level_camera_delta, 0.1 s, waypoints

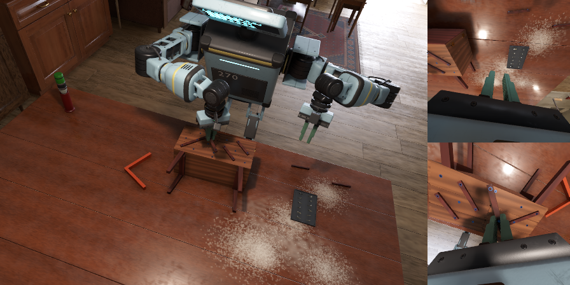R 64 810 795, -1 100 1, -94 -1 -33, 9. L 415 767 776, -15 94 -31, 89 -1 -46, 18. Base. Camera 1019, 7 73 69, 100 -9 0

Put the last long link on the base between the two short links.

R568509494499486500491 L500499499500500500500 B500500500
